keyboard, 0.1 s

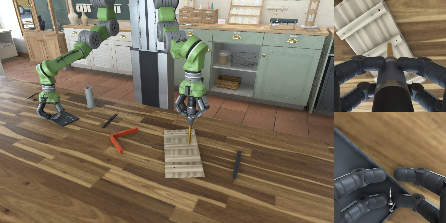R -601 585 1069, -8 98 -18, -99 -11 -13, 8, tips 18 -12 130, 18 12 130, -18 12 129, -18 -12 130. L 84 437 809, -2 100 -1, 86 1 -51, 11, tips 19 14 129, 18 -13 129, -18 -11 130, -18 11 130. Base. Camera 589, -1 46 89, 100 1 0

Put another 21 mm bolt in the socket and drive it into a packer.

R> x7 ring 0 1 0 L> x11
